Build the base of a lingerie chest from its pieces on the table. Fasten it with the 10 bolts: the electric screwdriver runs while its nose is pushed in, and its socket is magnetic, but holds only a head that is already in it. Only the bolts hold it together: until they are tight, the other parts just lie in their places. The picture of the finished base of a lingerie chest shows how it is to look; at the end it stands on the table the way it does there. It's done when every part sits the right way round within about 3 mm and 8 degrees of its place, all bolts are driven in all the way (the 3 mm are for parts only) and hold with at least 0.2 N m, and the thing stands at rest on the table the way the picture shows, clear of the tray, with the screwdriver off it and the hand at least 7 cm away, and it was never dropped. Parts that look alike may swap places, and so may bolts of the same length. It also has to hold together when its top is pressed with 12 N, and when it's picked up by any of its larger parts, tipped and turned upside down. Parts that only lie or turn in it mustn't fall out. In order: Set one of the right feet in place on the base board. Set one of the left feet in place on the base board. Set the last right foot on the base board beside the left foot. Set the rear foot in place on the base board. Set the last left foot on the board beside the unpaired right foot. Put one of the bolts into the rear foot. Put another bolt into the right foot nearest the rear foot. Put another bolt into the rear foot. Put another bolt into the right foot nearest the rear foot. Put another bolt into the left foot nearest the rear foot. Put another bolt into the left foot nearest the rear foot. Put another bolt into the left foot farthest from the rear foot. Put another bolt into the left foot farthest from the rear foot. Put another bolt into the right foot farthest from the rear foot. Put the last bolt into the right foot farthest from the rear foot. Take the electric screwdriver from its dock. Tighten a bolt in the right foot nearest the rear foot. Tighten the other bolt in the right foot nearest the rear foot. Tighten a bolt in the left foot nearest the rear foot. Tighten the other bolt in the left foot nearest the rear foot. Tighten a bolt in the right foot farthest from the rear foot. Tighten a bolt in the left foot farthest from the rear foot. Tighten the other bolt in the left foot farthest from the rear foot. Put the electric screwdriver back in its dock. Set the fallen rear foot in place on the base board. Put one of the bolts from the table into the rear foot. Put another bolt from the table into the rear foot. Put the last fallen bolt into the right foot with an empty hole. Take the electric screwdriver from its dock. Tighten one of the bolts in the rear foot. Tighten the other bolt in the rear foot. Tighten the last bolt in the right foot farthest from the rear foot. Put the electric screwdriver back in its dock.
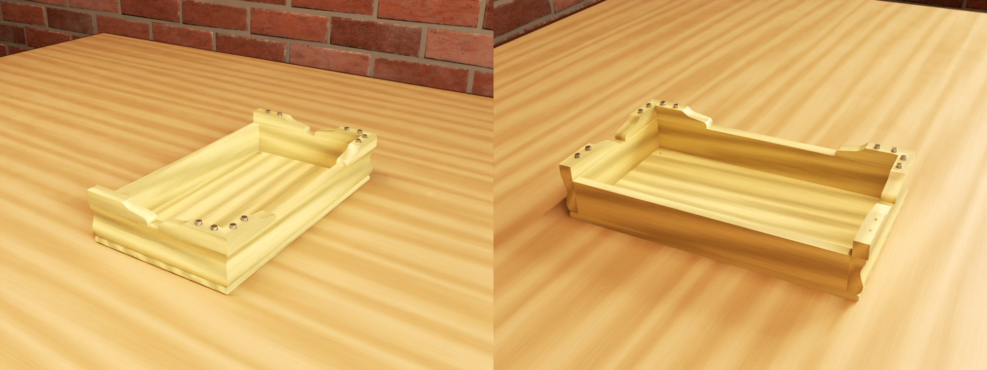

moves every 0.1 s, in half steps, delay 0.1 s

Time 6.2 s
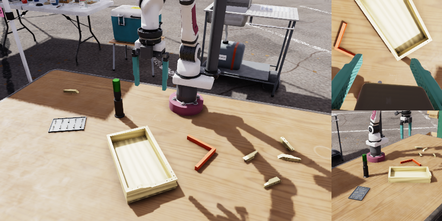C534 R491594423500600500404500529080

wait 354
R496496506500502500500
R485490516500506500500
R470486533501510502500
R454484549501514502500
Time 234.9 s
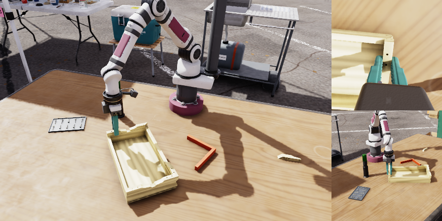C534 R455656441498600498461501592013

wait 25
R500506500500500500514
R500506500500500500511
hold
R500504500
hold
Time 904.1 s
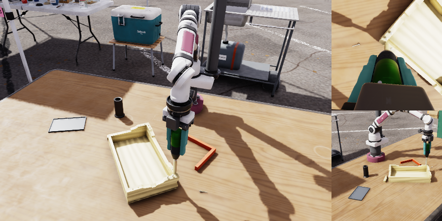C534 R512629388500600499415501553033

hold
hold
hold
hold
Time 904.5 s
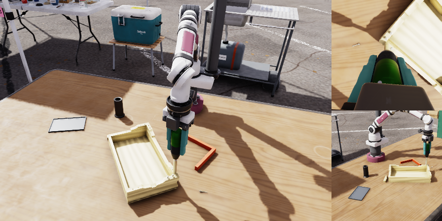C534 R512629388500600500415500553033

hold
hold
hold
hold
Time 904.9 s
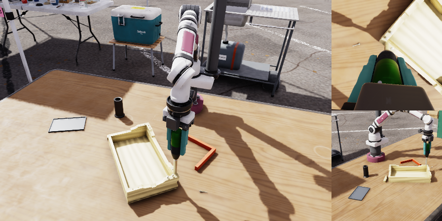C534 R512629388500600499415501553032

hold
hold
hold
hold
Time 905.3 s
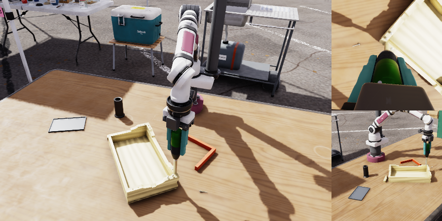C534 R512629388500600499415501553033

hold
hold
hold
hold
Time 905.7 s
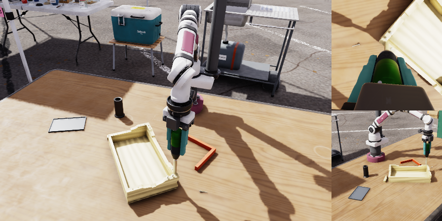C534 R512629388500600499415501553033

hold
hold
hold
hold
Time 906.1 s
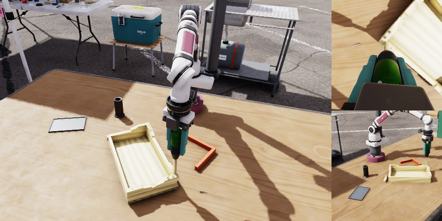C534 R512630388500600499415500553033

hold
hold
hold
hold
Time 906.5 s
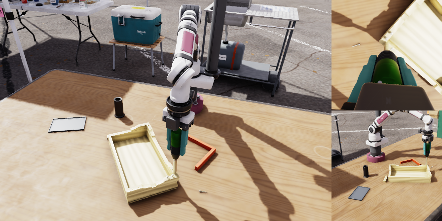C534 R512630388500600499415501553033

R501508502
hold
hold
hold
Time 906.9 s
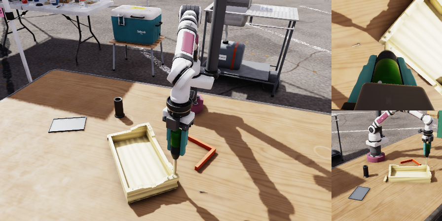C534 R512630388500600499415501553033

R501506502
hold
hold
hold
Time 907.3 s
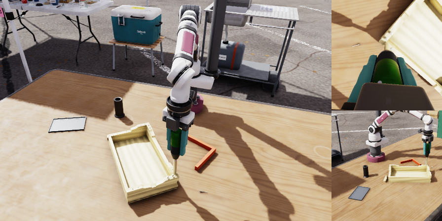C534 R512630388500600499415500553033

hold
hold
hold
hold
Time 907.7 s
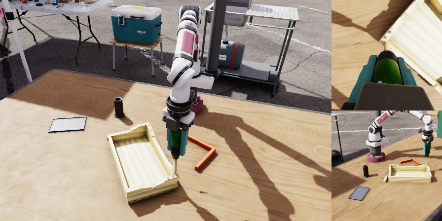C534 R512630388500600499415500553033

hold
hold
hold
hold
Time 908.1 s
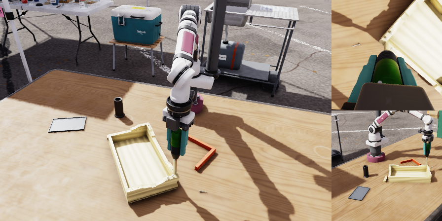C534 R512630388500600499415500553033

hold
hold
hold
hold
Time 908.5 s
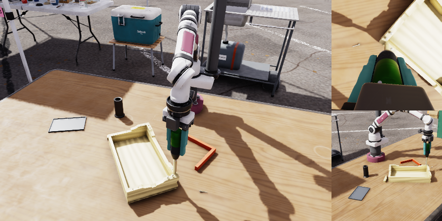C534 R512630388500600499415500553033

hold
hold
hold
hold
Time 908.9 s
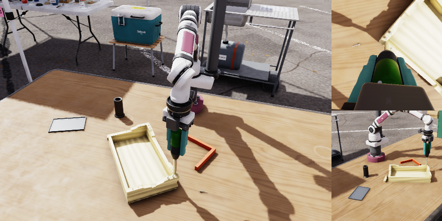C534 R512630388500600500415500553033

hold
hold
hold
hold
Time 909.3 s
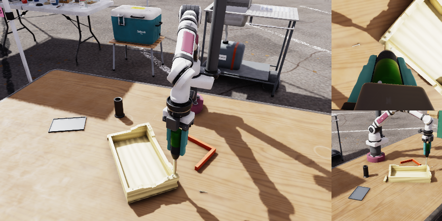C534 R512630388500600500415500553033

hold
hold
hold
hold
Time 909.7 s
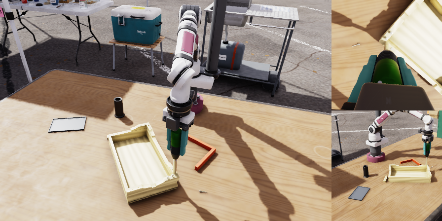C534 R512630388500600500415500553033

hold
hold
hold
hold
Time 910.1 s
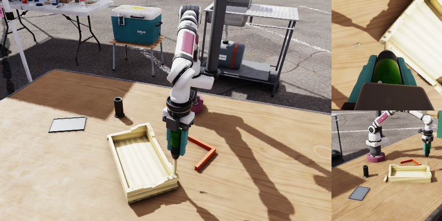C534 R512630388500600500415500553033

hold
hold
hold
hold
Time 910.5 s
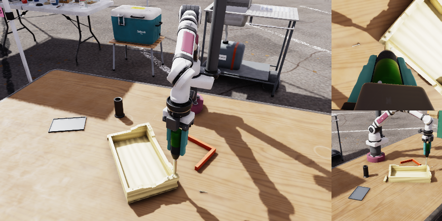C534 R512630388500600500415500553033

hold
hold
hold
hold
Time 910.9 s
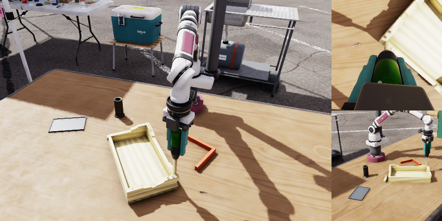C534 R512630388500600500415500553033

hold
hold
hold
hold
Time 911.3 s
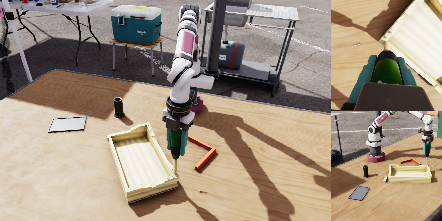C534 R512630388500600499415500553033

hold
hold
hold
hold
